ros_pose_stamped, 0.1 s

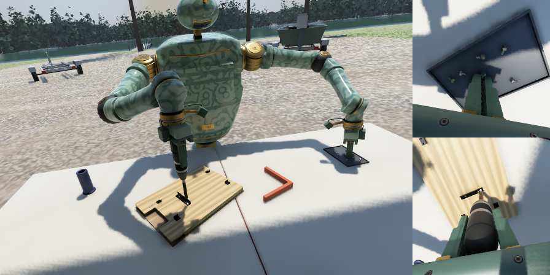R 551 -143 194, 0 -1 -100, 91 42 0, 35. L 421 541 16, 6 6 -100, -75 66 0, 3. Base. Camera 1126 -124 534, -89 10 -44, 15 98 -9
right_pose: {position: {x: 0.5514, y: -0.1426, z: 0.1943}, orientation: {x: 0.540, y: 0.842, z: -0.002, w: 0.001}}
right_gripper: {position: 0.0350}
left_pose: {position: {x: 0.4210, y: 0.5409, z: 0.0158}, orientation: {x: -0.413, y: 0.910, z: 0.016, w: 0.039}}
left_gripper: {position: 0.0034}
base: {forward: 0.0000, left: 0.0000, turn_left: 0.000}

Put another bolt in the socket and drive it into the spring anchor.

right_pose: {position: {x: 0.5514, y: -0.1426, z: 0.1954}, orientation: {x: 0.540, y: 0.842, z: -0.001, w: 0.002}}
right_gripper: {position: 0.0004}
left_pose: {position: {x: 0.4214, y: 0.5410, z: 0.0153}, orientation: {x: -0.413, y: 0.910, z: 0.016, w: 0.039}}
left_gripper: {position: 0.0064}
base: {forward: 0.0001, left: 0.0002, turn_left: 0.000}
